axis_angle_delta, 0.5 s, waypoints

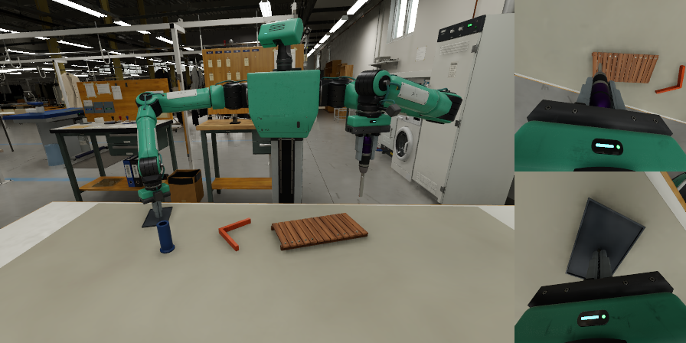R 497 -482 15, 0 0 -100, -82 57 0, 2. L 531 290 293, 1 1 -100, 27 -96 0, 29. Base. Camera 1316 118 515, -92 -20 -33, -19 98 -4

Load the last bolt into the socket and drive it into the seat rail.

right position: 0.1 0.3 2.9; rotation: -0.42 -0.90 -0.08 0.1; gripper: 0.3
left position: 0.7 -0.7 0.2; rotation: 0.68 0.72 -0.09 0.3; gripper: 0.0
base: 0.0 0.0 0.0
